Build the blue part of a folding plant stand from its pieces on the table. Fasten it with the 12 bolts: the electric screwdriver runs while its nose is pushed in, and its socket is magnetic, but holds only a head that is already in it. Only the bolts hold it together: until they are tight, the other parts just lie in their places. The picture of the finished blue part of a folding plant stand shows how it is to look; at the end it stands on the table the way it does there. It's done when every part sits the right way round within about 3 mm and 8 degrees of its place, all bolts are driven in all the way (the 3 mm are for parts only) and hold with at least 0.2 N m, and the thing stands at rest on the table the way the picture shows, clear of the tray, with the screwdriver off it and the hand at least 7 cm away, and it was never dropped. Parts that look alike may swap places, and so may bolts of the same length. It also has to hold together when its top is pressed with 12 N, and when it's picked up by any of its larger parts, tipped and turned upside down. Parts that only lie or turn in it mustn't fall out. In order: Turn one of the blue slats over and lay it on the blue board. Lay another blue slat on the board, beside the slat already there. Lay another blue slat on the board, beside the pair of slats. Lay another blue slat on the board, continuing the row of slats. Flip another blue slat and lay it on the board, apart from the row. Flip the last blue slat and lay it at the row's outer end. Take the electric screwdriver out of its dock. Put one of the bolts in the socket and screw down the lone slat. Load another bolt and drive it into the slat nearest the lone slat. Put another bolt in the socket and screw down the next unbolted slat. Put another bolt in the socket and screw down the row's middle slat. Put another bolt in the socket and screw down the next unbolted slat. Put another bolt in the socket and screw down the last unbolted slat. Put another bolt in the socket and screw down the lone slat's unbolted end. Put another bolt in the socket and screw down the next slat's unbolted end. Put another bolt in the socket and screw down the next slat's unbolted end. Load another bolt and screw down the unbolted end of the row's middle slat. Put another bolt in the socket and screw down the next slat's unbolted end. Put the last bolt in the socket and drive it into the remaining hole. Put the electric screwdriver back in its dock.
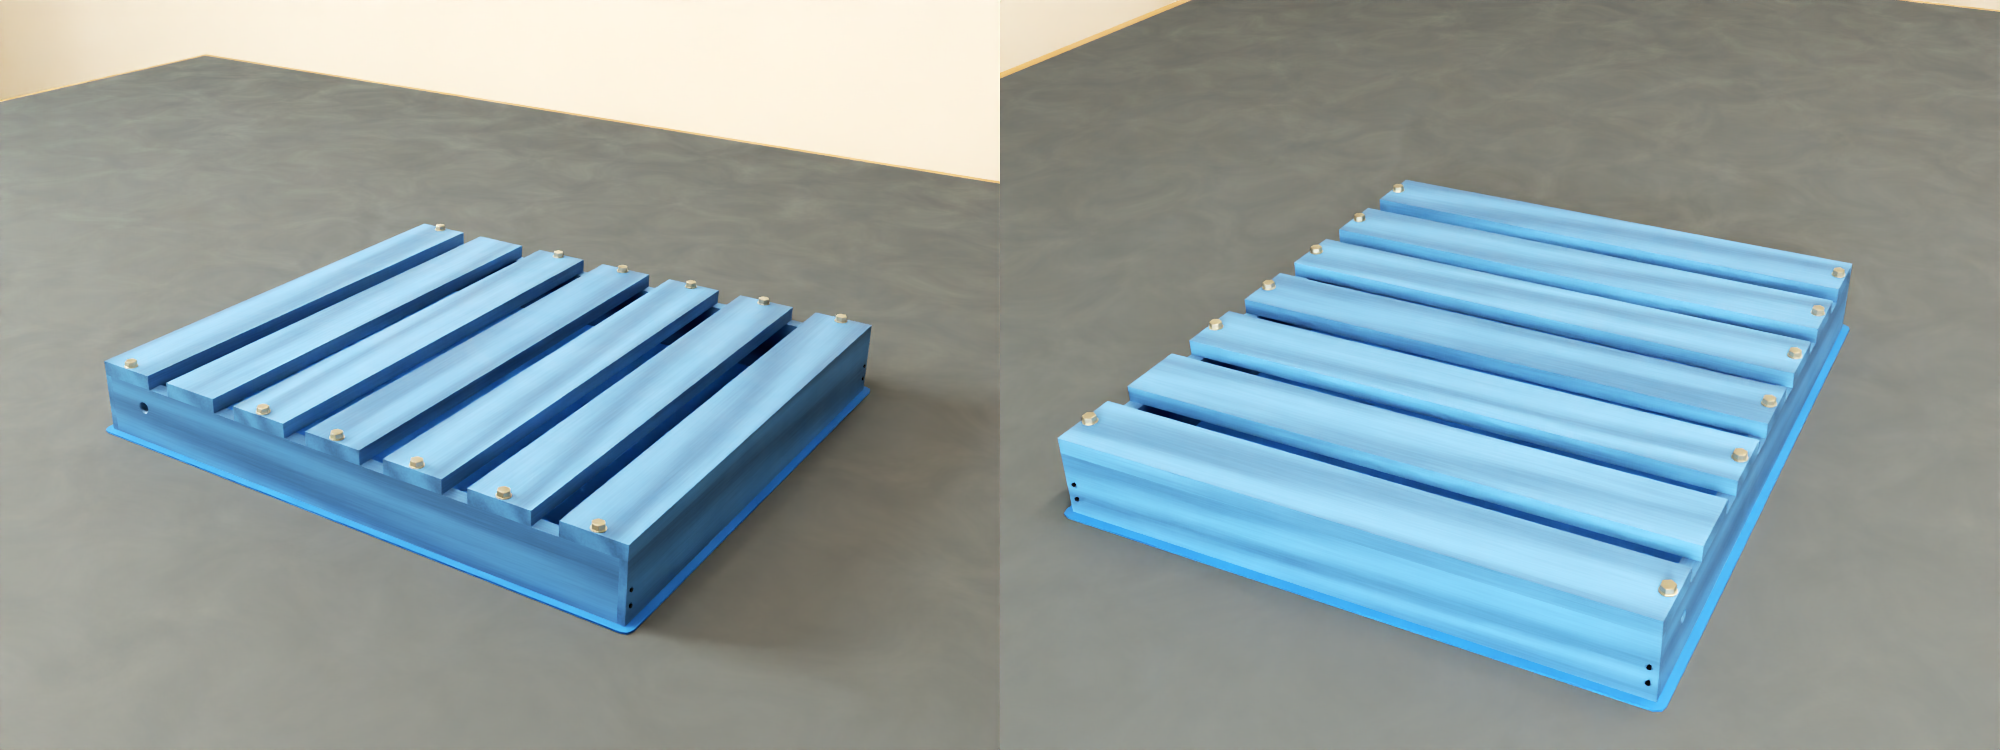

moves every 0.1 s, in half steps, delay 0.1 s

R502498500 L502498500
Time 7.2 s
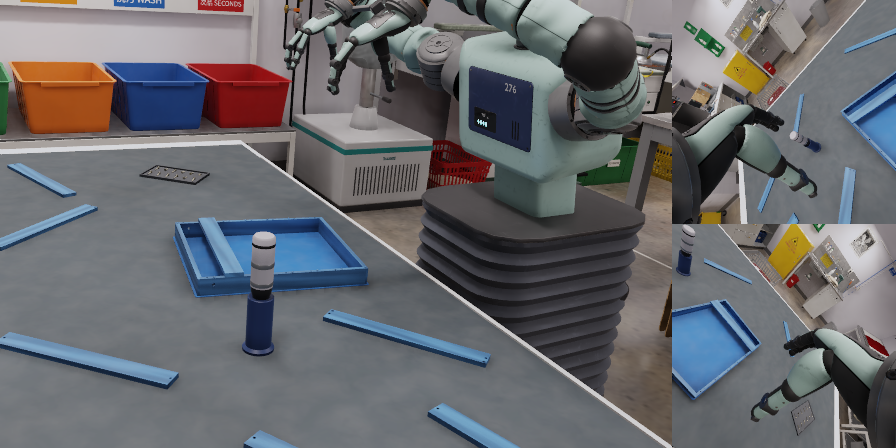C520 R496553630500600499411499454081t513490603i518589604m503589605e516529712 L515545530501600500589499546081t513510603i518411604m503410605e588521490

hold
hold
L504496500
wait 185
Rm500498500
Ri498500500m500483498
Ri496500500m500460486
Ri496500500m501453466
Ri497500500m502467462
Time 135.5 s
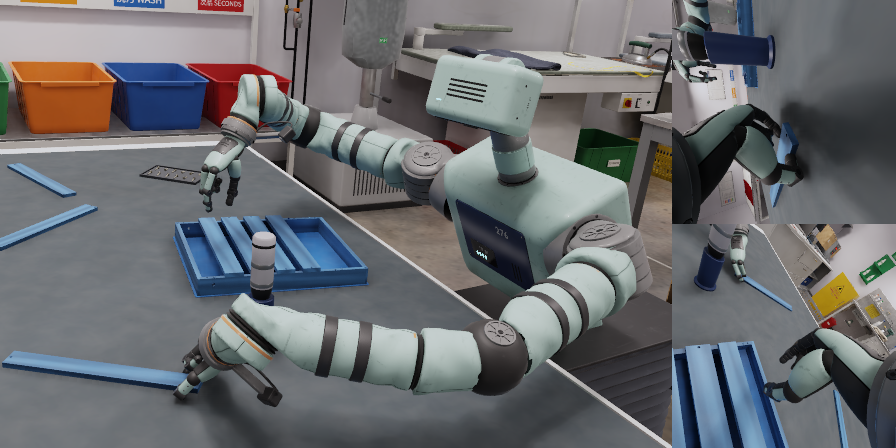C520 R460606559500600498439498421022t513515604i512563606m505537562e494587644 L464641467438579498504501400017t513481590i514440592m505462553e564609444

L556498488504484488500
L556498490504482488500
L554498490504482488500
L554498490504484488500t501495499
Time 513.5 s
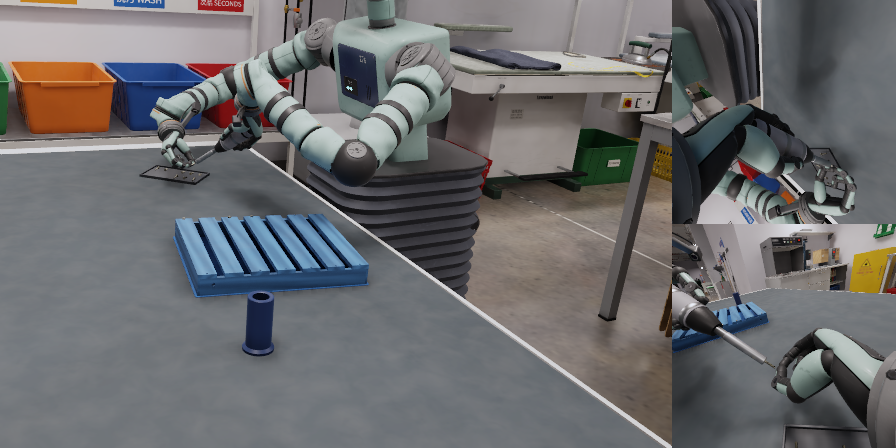C520 R426627676571558460453497412000t515535590i516544591m505537557e437591778 L451606663429560538431451447026t512482604i521445605m506443606e520594601

Lm499514494
hold
hold
Lt502474492
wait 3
Lt503474492
hold
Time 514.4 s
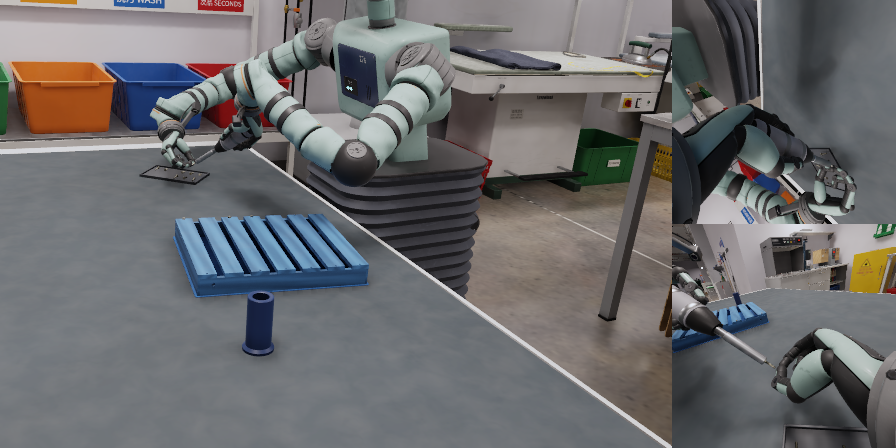C520 R426627676571558460453497412000t515535590i516544591m505537557e437591778 L451606663429560538431451447026t512482604i521445605m506443606e520594601

hold
hold
hold
Re506512494
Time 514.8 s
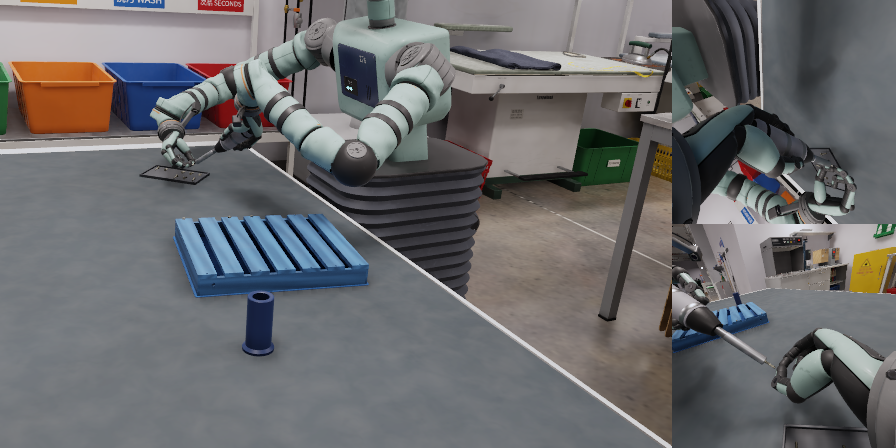C520 R426627676571558460453497412000t515535590i516544591m505537557e437591778 L451606663429560538431451447026t513482604i521445605m506443606e520594601

hold
hold
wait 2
Lm498514494
Lt503474492
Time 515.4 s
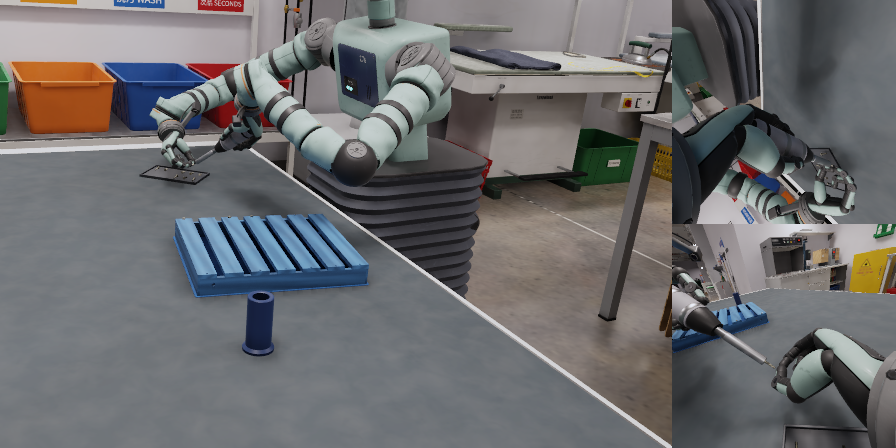C520 R426627676571558460453497412000t515535590i516544591m505537557e437593778 L451606663429560538431451447026t513482604i521445605m506443606e520594601

hold
hold
hold
hold
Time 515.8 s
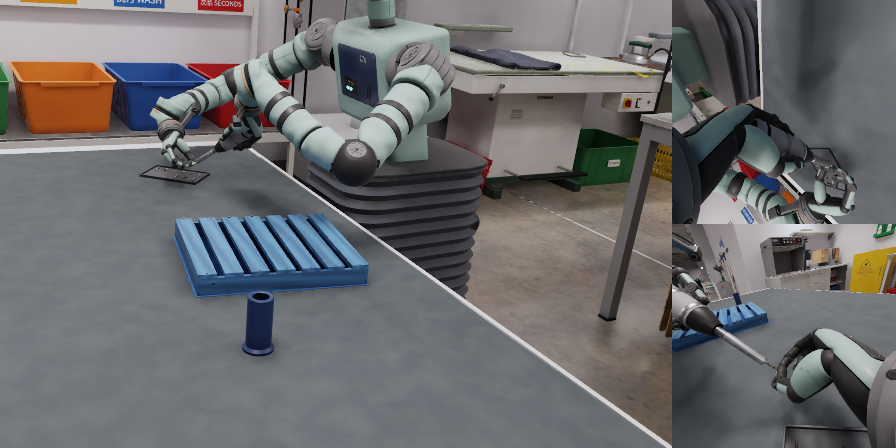C520 R426627676571558460453497412000t515535590i516544591m505537557e437593778 L451606663429560538431451447026t514482604i521445605m504444606e520594601

hold
hold
hold
Lt501474492
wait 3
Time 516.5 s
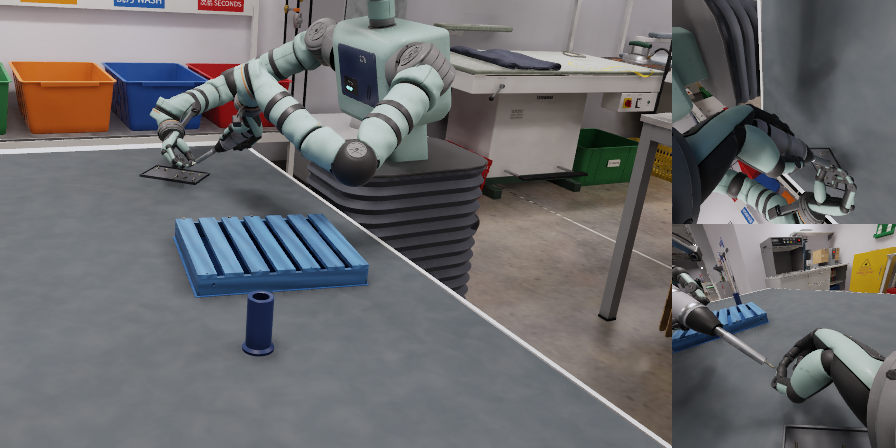C520 R426627676571558460453497412000t515535590i516544591m505537557e437593778 L451606663429560538431451447026t513482604i521445605m504444606e520594601

hold
hold
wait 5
L504494500
L508492498
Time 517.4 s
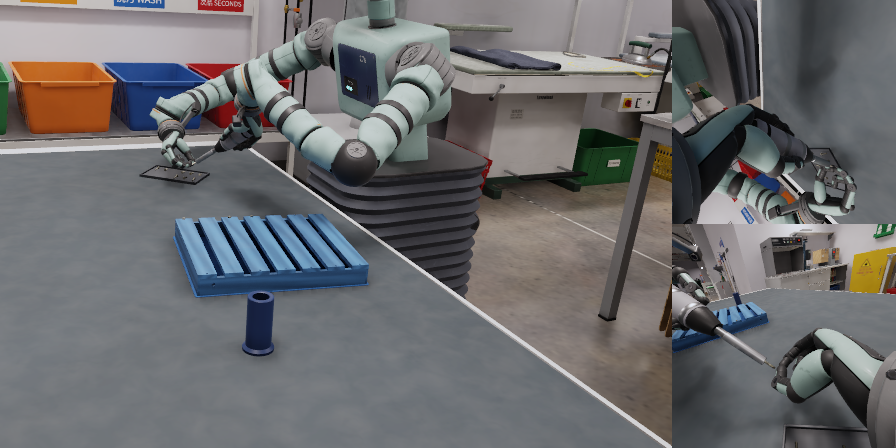C520 R426627676571558460453497412000t515535590i516544591m505537557e437593778 L451606663429560538431451447026t513482604i521445605m504444606e520594601

L512490492502494498500
L516488488504488496500t501474492
L518486484506482494500
L518486480508476490500
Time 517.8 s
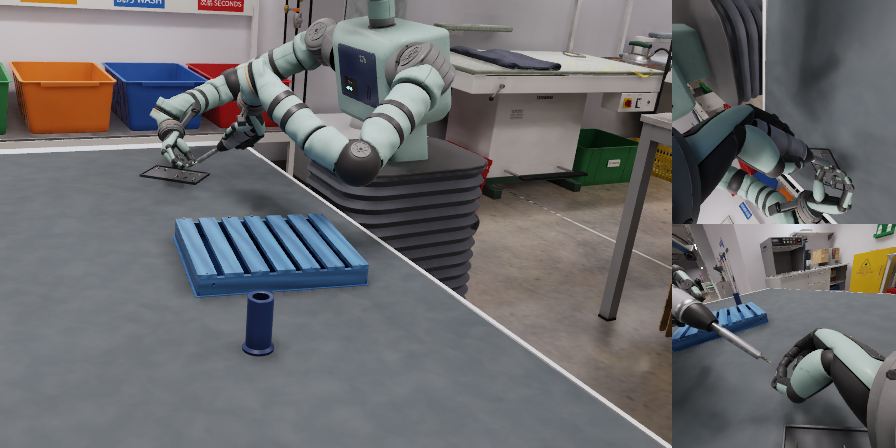C520 R426627676571558460453497412000t515535590i516544591m505537557e437593778 L453604661428560534433453442026t513482604i521445605m504444606e523593598

L516488478510472488500
L516488476512470486500
L516488476512468486500
L516488478510468488500
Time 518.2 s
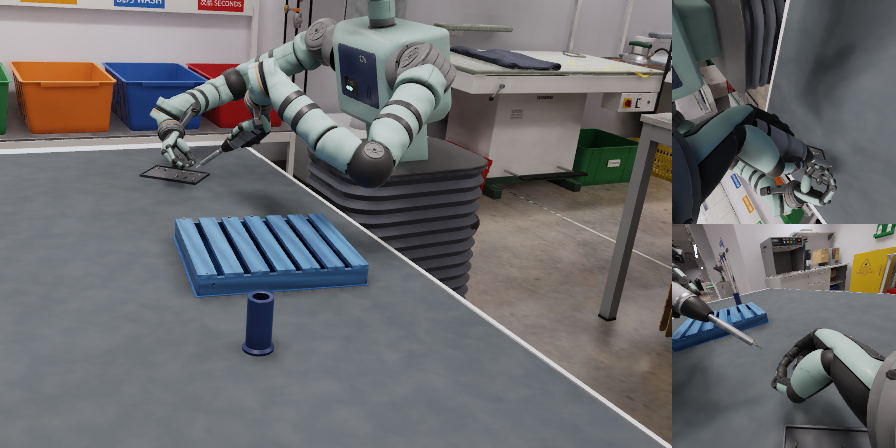C520 R426627676571558460453497412000t515535590i516544591m505537557e437593778 L457602655428566522446467422026t513482604i521445605m504444606e529592594

L516490478510470488500
L516488476512470486500
L516488476512468486500
R500498502 L514488478512468488500e526500492
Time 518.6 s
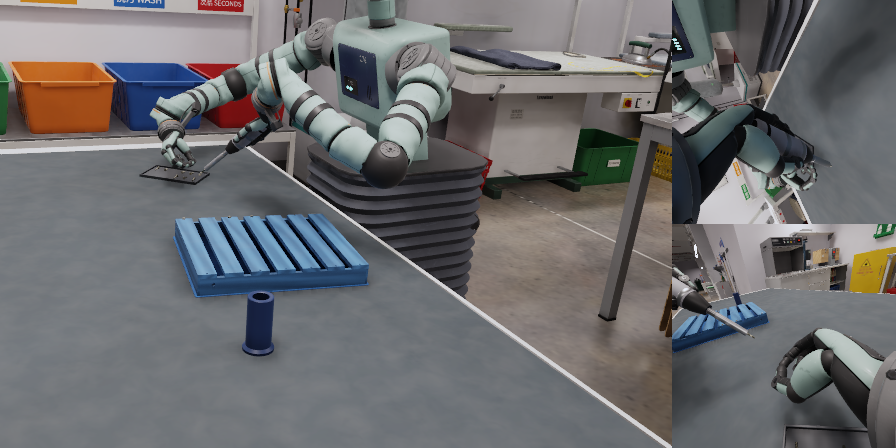C520 R426627676571558460453497412000t515535590i516544591m505537557e437593778 L460601650431571512462477411026t513482604i521445605m504444606e536590591

R502498498 L514488478510470488500t501474492
R506498494500502498500 L514490478510470486500
R518494480498506498500t499496501i499504500m500500501 L514490476510468486500
R532486464498510496500t498486502i498514501m500499503 L514488476512468488500
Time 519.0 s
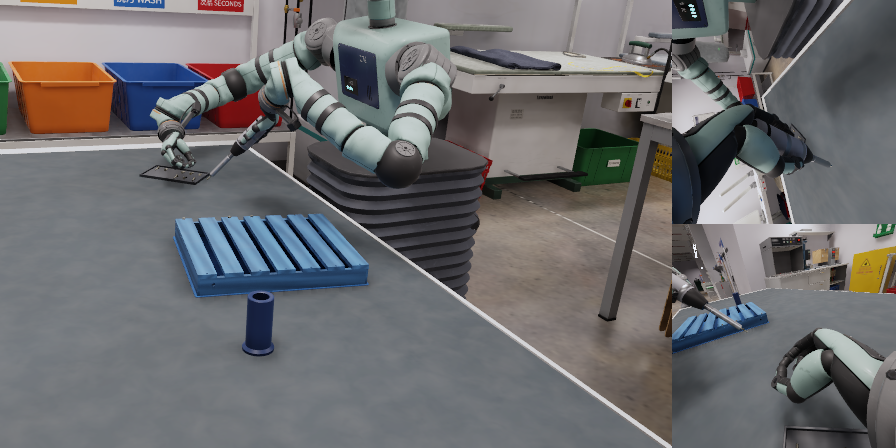C520 R426627674571557459452497412000t515535590i516544591m505537557e438593777 L463599645437577502483488402026t513482604i521445605m504444606e542589588

R548476450496514494500t497479502i498519501m500499504 L514488476512470488500
R560470440496516494500t498482501i498519500 L516488476510470486500
R564466434496516494500t499488500m500500503 L516488476510468486500
R566466432496516494500t499494498 L514488478510468488500
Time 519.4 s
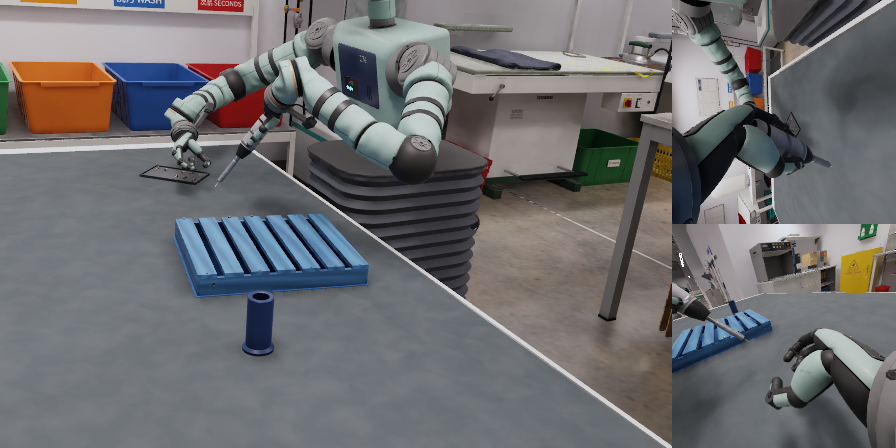C520 R437622662569553451443498418023t513515592i514564592m505536560e435590772 L466598639446584494506497400025t513482604i521445605m504444606e548585586

R568466432496516494500t500497499e480478448 L514488478512468488500
R570464433494514494500 L514488476512468488500
R570464435494516494500 L512488476510470486500e520486494
R566464434494518494500 L512486476510470486500
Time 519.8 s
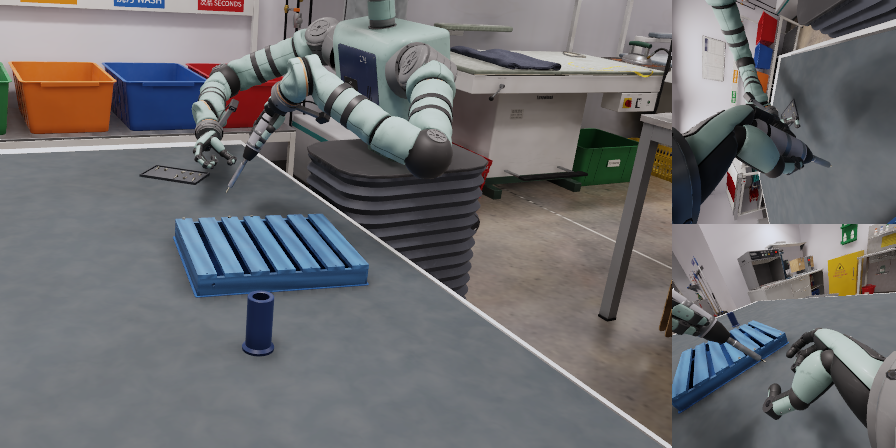C520 R453615646566548442434498425028t512511591i513568592m505536562e436595761 L469596633456589490531504405025t513482604i521445605m504444606e554581584

R564466434494520494500 L514488478510468488500
R564468434496520494500 L514488476510468488500
R558470440496518494500 L514488476510470486500
R550474448496514494500 L514488476512470486500
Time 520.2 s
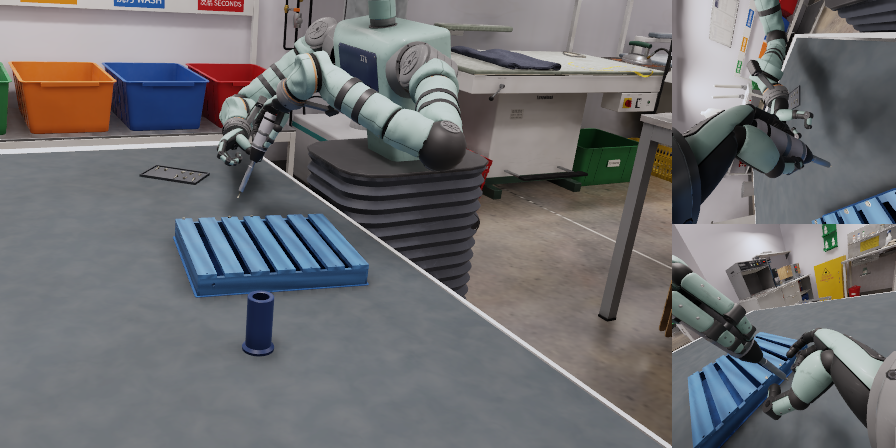C520 R467607631559543432425499434029t513511591i513568592m505536562e451610745 L472594628469594488554507416025t512482604i520445605m504444606e559575582

R536482464498510496500 L512488478512468488500
R522488478498508498500 L512488478510468488500
R512490490 L512486478510468486500
R504494500 L512486478510470486500
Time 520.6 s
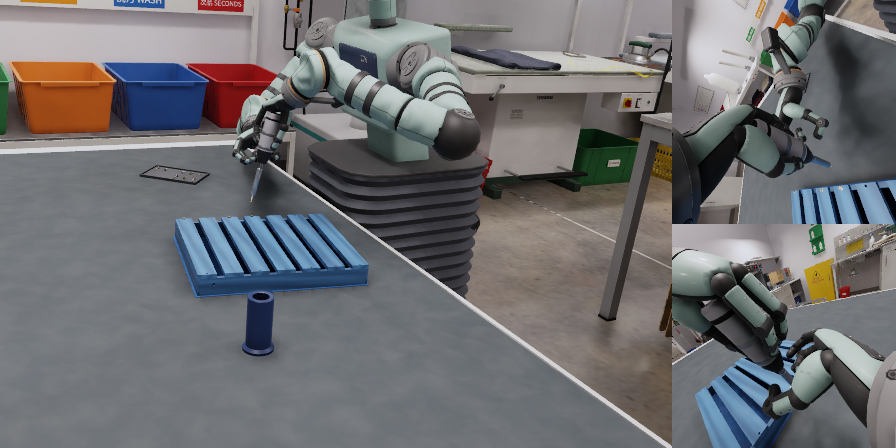C520 R474604623556540427420500439029t513511591i513568592m505536562e458613737 L475593622481598491573508432025t512482604i520445605m504444606e564568581

L512488478510470488500
L514490478510470488500
L512494480508472488500
L510500482506478490500e508492500
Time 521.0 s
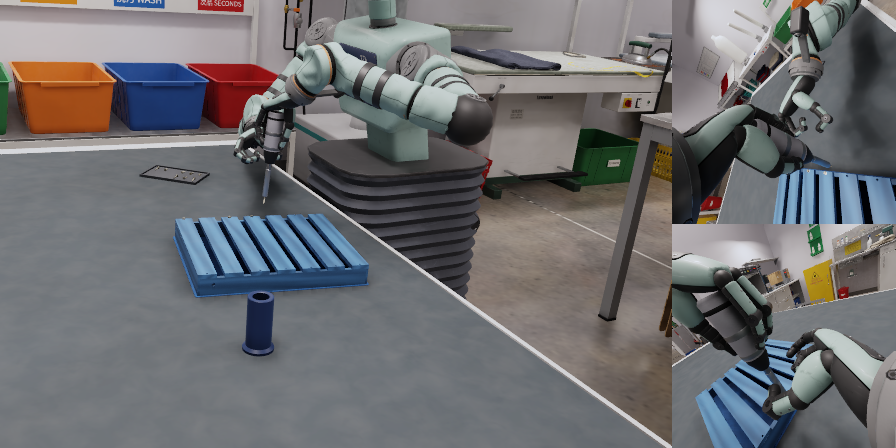C520 R474604623556540427420500440029t513511591i513568592m505536562e458613737 L478591617493600496588505452025t512482604i520445605m504444606e569562581

L508506490504486494500
L504512496502492496500
L502510500
L502504502
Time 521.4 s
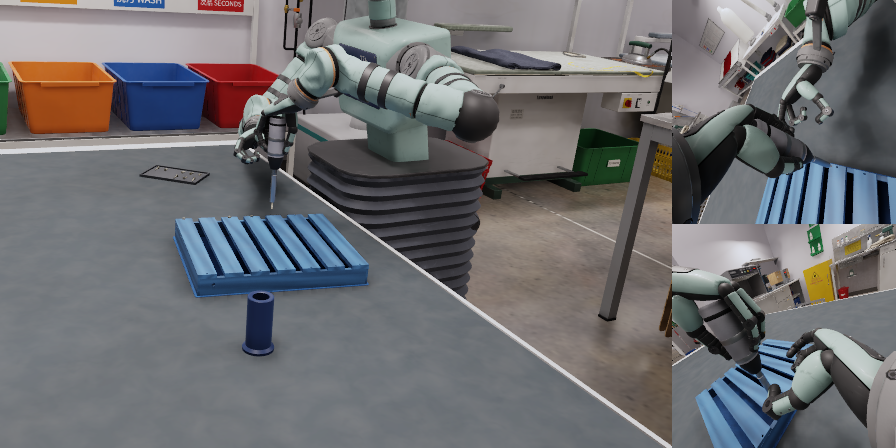C520 R474604623555540427420500440029t513511591i513568592m505536562e458613737 L479594614498600499592502461025t512482604i520445605m504444606e570562581

L502500504
hold
hold
hold
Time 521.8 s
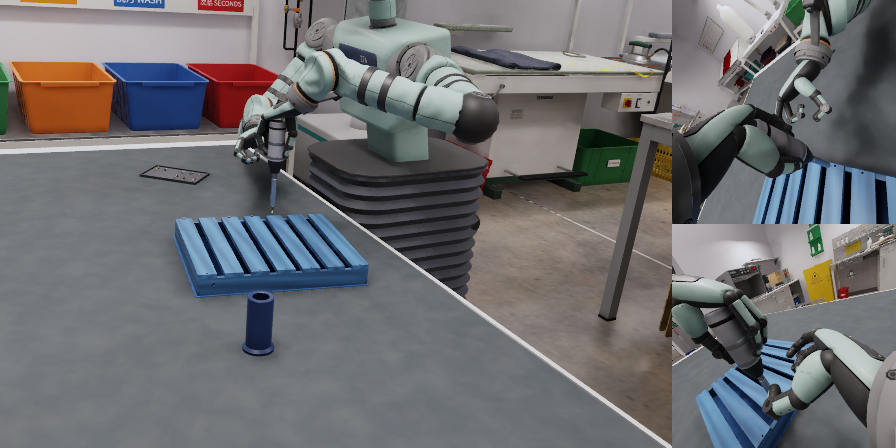C520 R474604623555540427420500440029t513511591i513568592m505536562e458613737 L479595614498600499592502461025t512482604i520445605m504444606e570563581

hold
hold
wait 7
L502496502
L504500504
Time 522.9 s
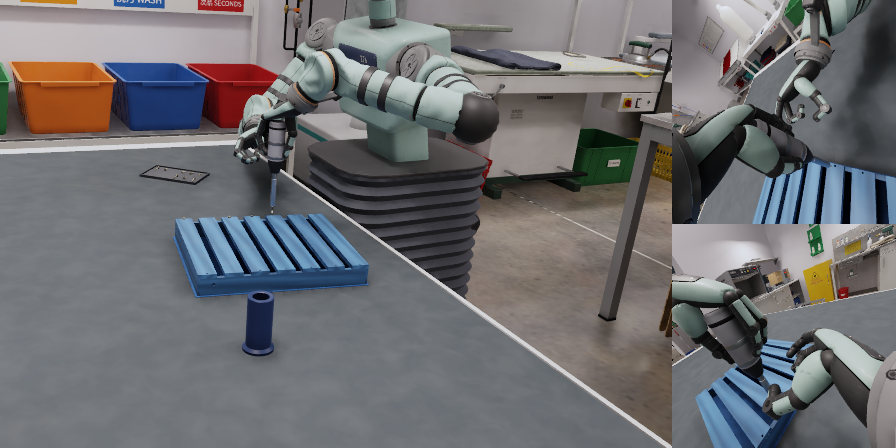C520 R474604623555540427420500440029t513511591i513568592m505536562e458613737 L479595614498600499592502461025t512482604i520445605m504444606e570563581

L504502506
L504504508
L504502506
L502498504t503474492i497514495
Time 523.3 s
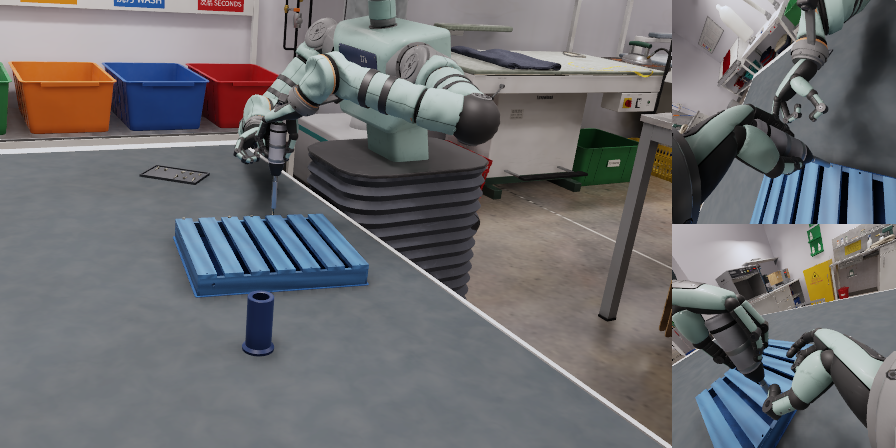C520 R474604623555540427420500440029t513511591i513568592m505536562e458613737 L480597615498600499592502461025t512482604i520445605m504444606e571564581

hold
hold
hold
hold
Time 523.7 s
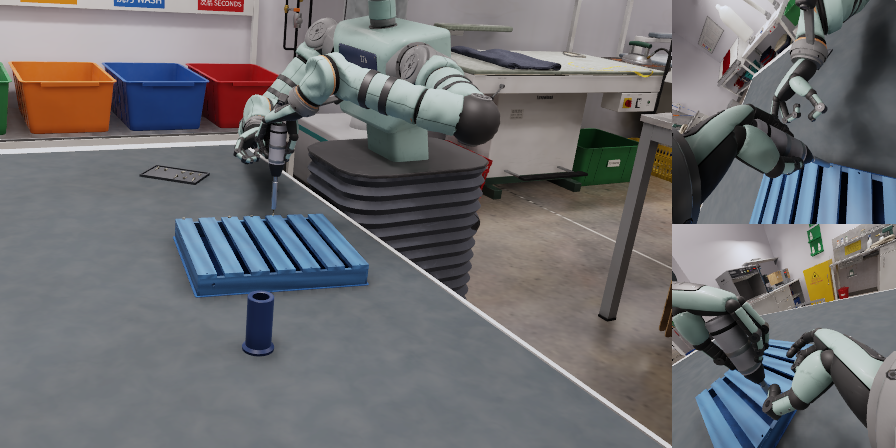C520 R474604623555540427420500440029t513511591i513568592m505536562e458613737 L480597615498600499592502461026t512482604i519445605m504444606e570564581

Lt502474492
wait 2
L502498504
L502502506
hold
L502500502m501513494
hold
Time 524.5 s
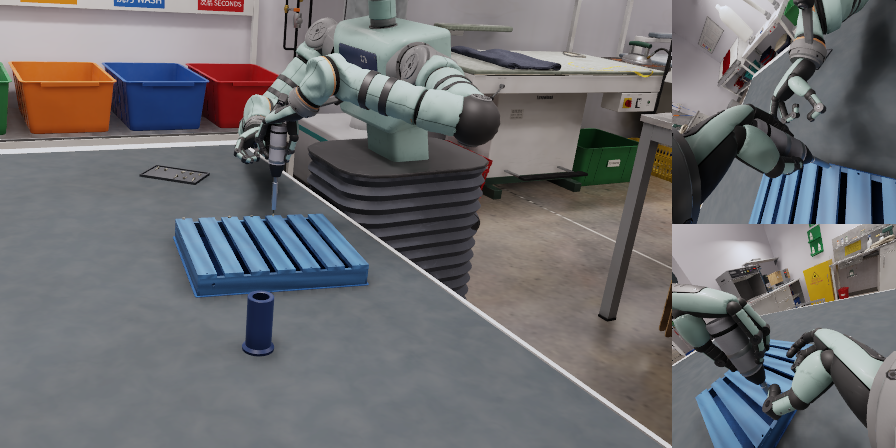C520 R474604623555540427420500440029t513511591i513568592m505536562e458613737 L480598616497600498592502461025t512482604i519445605m504444606e570564581

L500500502
hold
Li498514496
Lm499513495
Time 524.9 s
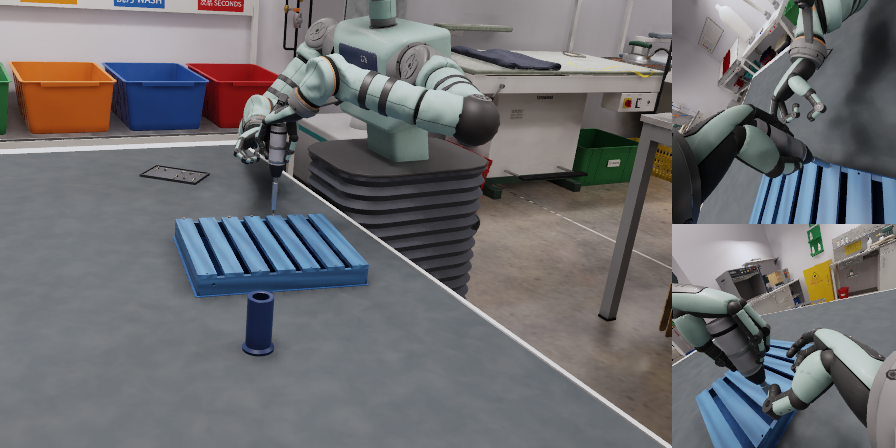C520 R474604623555540427420500440029t513511591i513568592m505536562e458613737 L480598615497600498592502461026t512482604i519445605m506444605e570564581

L502498502
L502494502
L502492502
L502490504
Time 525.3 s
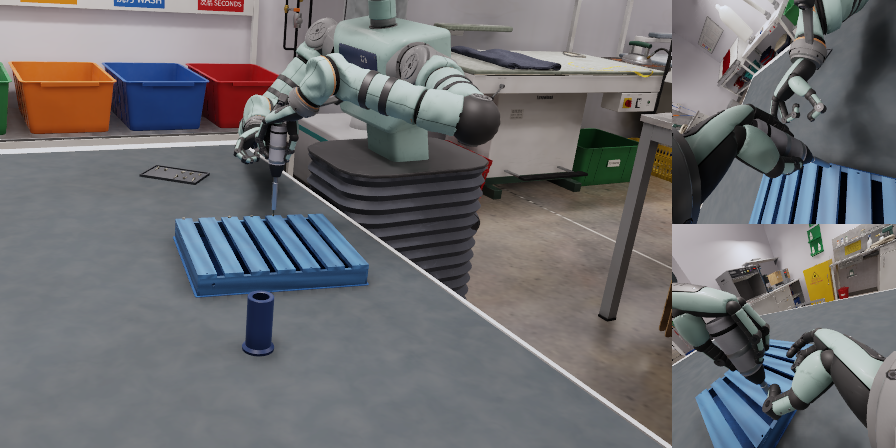C520 R474604623555540427420500440029t513511591i513568592m505536562e458613737 L480597615498600499592502461026t512482604i519445606m505444606e570564581

hold
hold
hold
hold
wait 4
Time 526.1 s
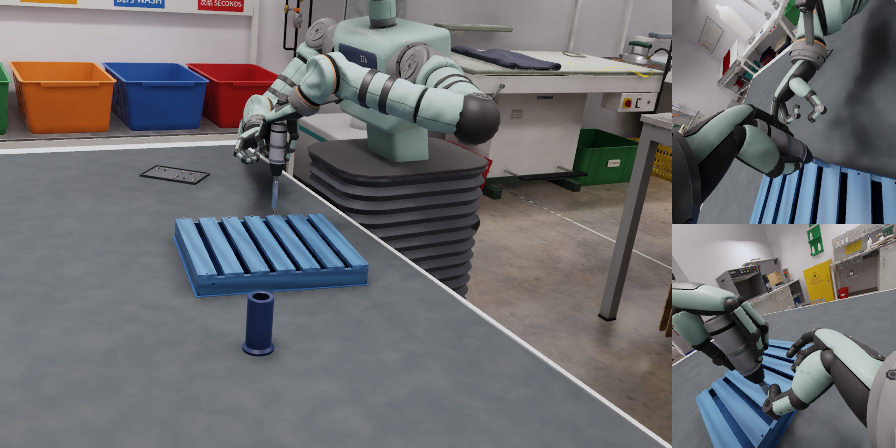C520 R474604623555540427420500440029t513511591i513568592m505536562e458613737 L480597616498600499592502461026t512482604i519445606m505444606e570563581

hold
L500498502
L498502502
L500502502
L502500502
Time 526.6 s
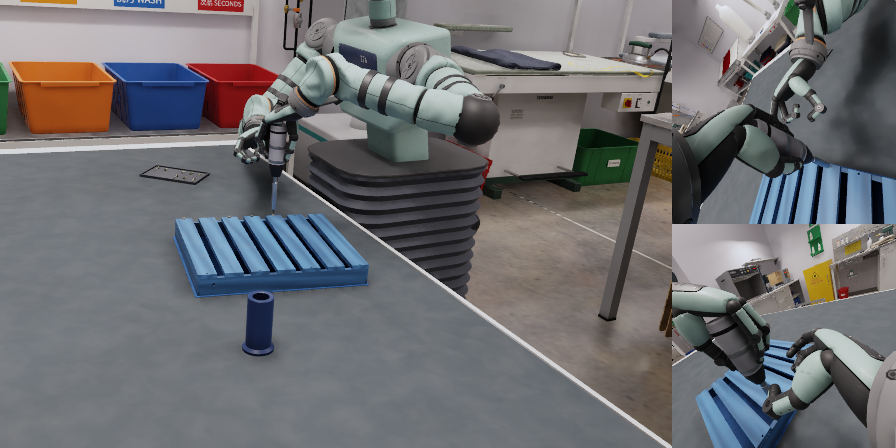C520 R474604623555540427420500440029t513511591i513568592m505536562e458613737 L480598615498600499592502461026t512482604i519445606m505444606e570564581

hold
hold
hold
hold
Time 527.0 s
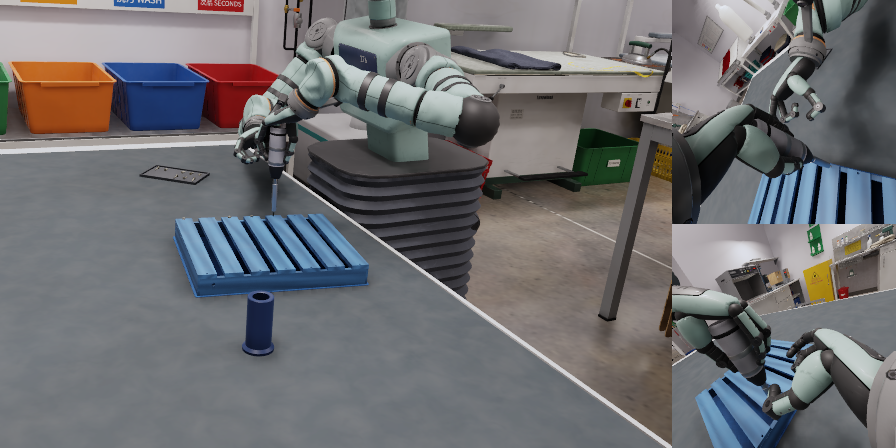C520 R474604623555540427420500440029t513511591i513568592m505536562e458613737 L480598615498600499592502461026t512482604i519445606m505444606e570564581

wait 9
R502498502
R506500496 L502496502500498500500i499514495
R512502488
R520506480 L502496502502500500500
R526510476e514500476 L502498502
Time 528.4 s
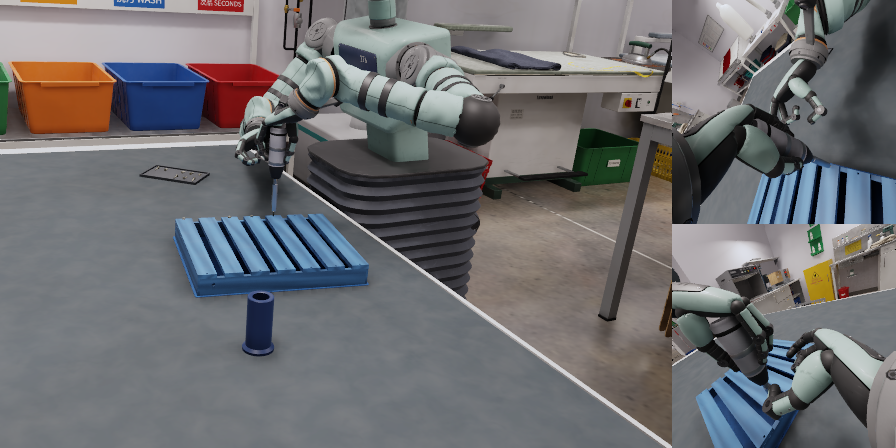C520 R476605620556540427420500439029t513511591i513568592m505536562e460614734 L480598615498600499592502461025t512482604i521445606m505444606e571564581

R524512476 L502500500
R520510478 L502500500502498502500t503474492
R518508482
R514504488 L502498502
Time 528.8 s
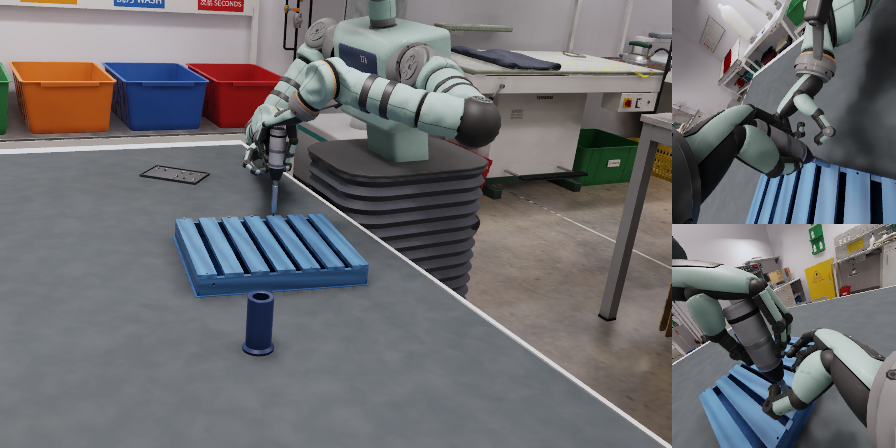C520 R480608614556540427420500439029t513511591i513568592m505536562e464614730 L480599615497600501592503462025t512482604i521445606m505444606e572565581

R508502494
R504500498 L500496502
Lt504474492
hold
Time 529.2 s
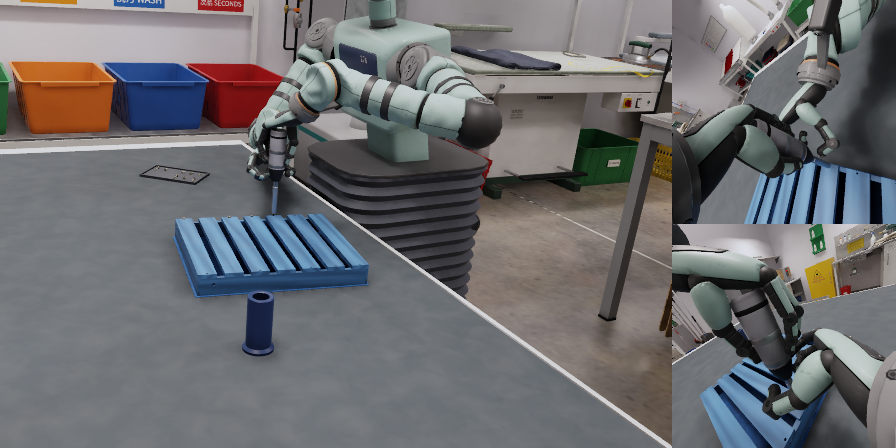C520 R482609613555540427420500440029t513511591i513568592m505536562e465614728 L480600615497600501592503462025t512482604i521445605m505444606e572565581

Rt501505500i500496500
Rt501506500i500495500
Ri500495500
Ri501495500
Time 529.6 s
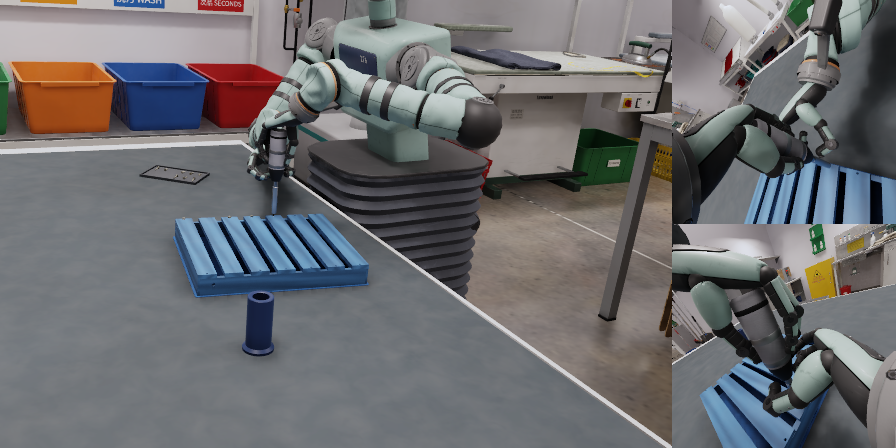C520 R482609613555540427420500440022t513515591i513564592m505536562e465614728 L480600615497600501592503462025t513482604i521445605m505444606e572565581

Ri500495500
Rt500501500i500495500
Rt500502500i500495500
Rt501504500i501495500
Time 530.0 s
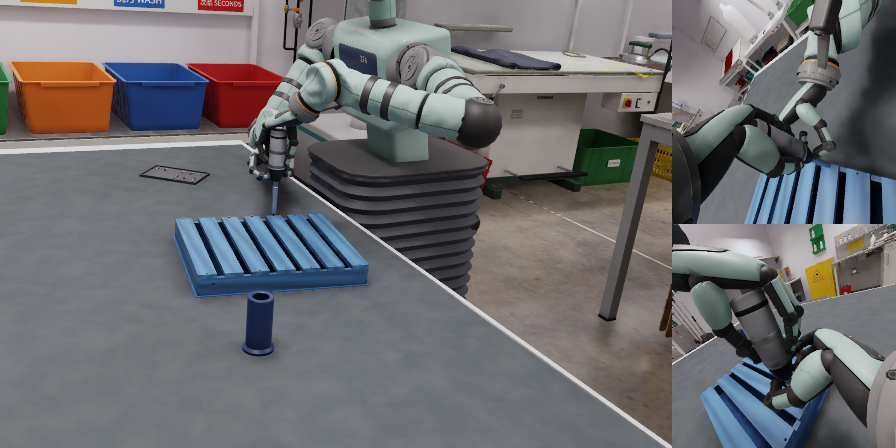C520 R482609613556540427420500439017t513517591i514558592m505536562e465614728 L480600615497600501593503462025t513483604i521445605m505444606e572565581

Rt501504500i500499500
Rt501504500
Rt500500499i500498499
Rt500505498i501492497m500500499
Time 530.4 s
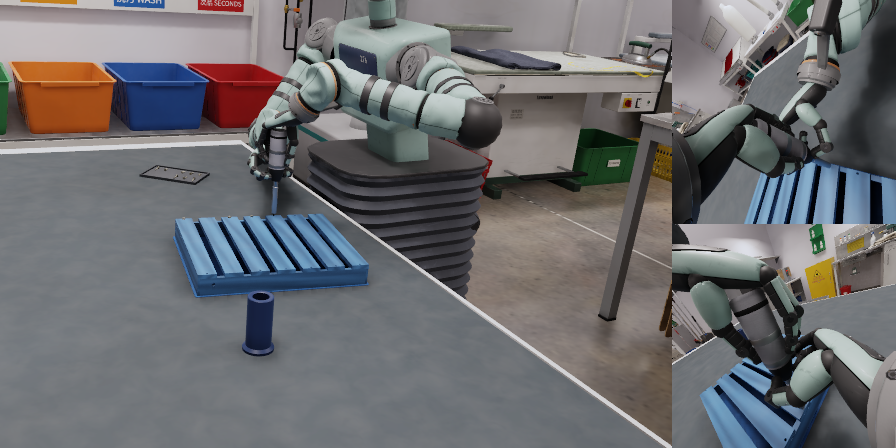C520 R482609613556540427420500439013t514521591i514557592m505536562e465614728 L480599615497600501593503462025t513483604i521445605m505444606e572565581

Rt501510496i503487494m500500497
Rt501513495i503485493 Li497514495
Rm500500497
Rt501513495i502485493m500500497
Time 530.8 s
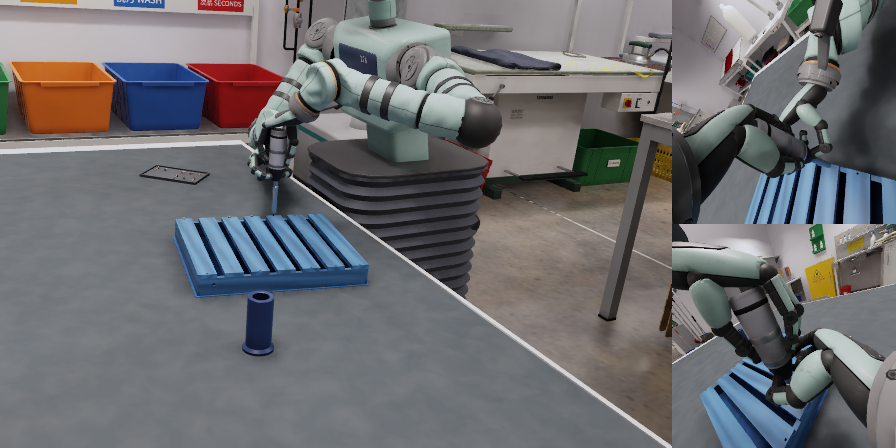C520 R482609612556540427420500439010t514523590i515555591m505536559e465614728 L480599615497600501593503462026t513483604i520445605m505444606e572565581

hold
Rm500500497
Rt502513495
Rm500500498
Ri503485492m500500498
Rm500501498
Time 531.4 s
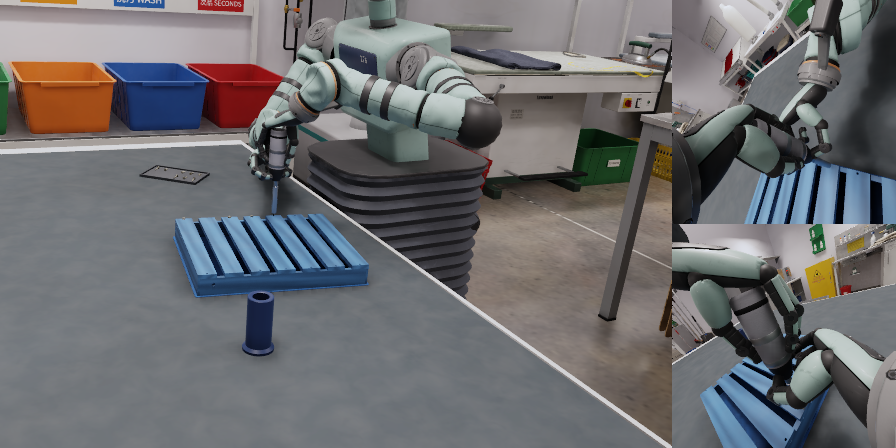C520 R482609613556540427420500439010t514523590i514555592m505537554e465614728 L480599615497600501592503462026t513483604i520445605m505444606e572565581

L502498502t502477493i498512496m500511495
Rm500501499 Lt501490498i499505498m500505498
Lt500501500i500499500m500499500
Lt500501500i500499500
Lt500501500i500499500m500498500
Lt500502500i500498500m500498500
Lt500504500i500495500m500495500
Li500493500m500494500
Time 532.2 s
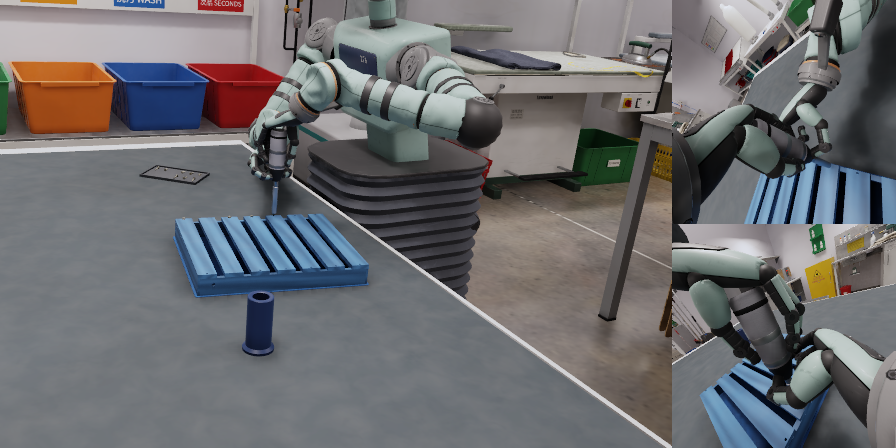C520 R482609612556540427420500440011t514523590i515555592m505538553e465614728 L480599615497600501592503462032t513486605i520442606m505441606e572565581

Lt500501500i500495500m500496500
Lt500498500
Lt500497500
L500496504
L500494504
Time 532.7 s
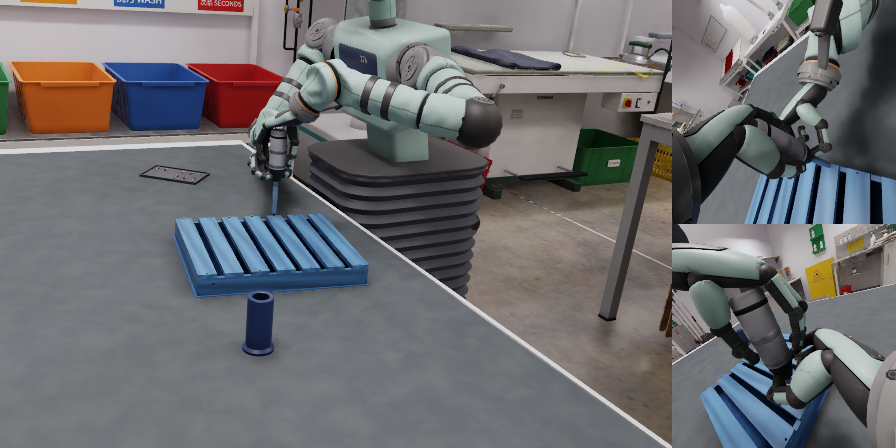C520 R482609612556540427420500440011t514523590i515555592m505538553e465614728 L480599615497600501593503462037t513486605i520436606m505436606e572565581

L502494502500500496500
L502494500498500492500
L500498502
L500502502
